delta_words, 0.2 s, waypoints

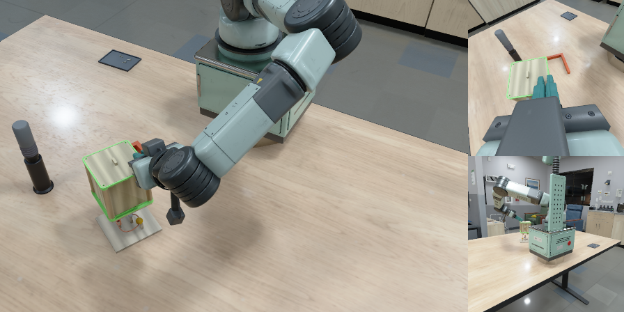R -168 673 680, -48 52 71, 83 -1 56, 6. Camera 893, 1 70 72, 100 -1 0

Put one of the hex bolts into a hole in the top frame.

R down 1 near 3 tipaway 8 tipleft 5 close 6
